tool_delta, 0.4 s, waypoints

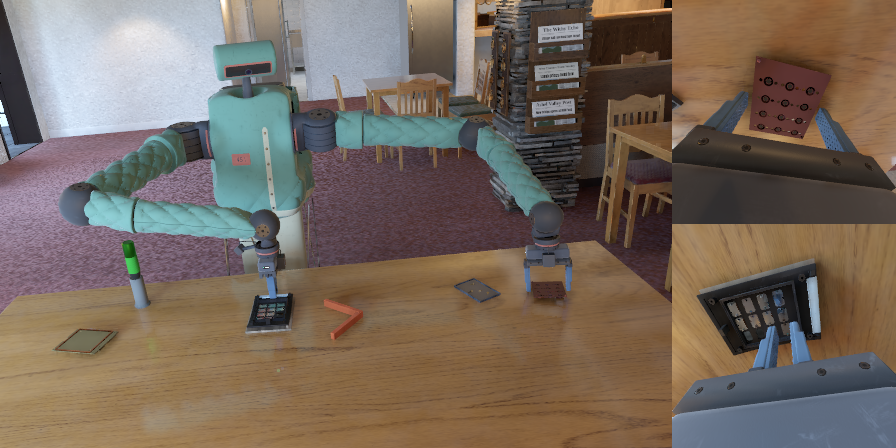R -242 766 1375, 0 100 0, 0 0 100, 18. L 544 807 1367, 6 99 -10, 97 -8 -23, 95. Base. Camera 828, -3 38 92, 100 8 0

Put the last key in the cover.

R500500500 L500500500500500500492 B500500500
